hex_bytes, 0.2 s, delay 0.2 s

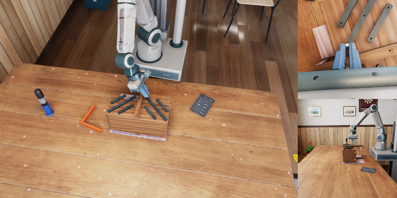R -10 960 759, 42 90 -14, -38 3 -93, 6. Base. Camera 1937, 0 80 60, 100 0 0

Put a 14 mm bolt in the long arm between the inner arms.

7D87FD83C800800800FFD800800800
